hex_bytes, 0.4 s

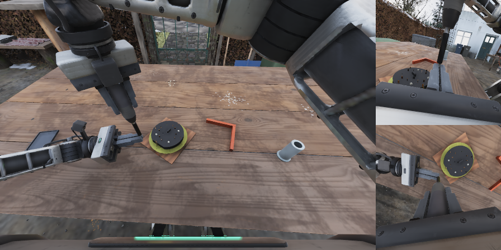R -150 198 227, 1 100 0, 81 0 58, 31. L -159 334 226, 98 -10 17, 17 1 -99, 2. Base. Head 0 50. Camera 450, 0 77 64, 100 0 0

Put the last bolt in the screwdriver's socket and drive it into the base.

800800800800800800CEB81680280980275F7F2F92800800800800800
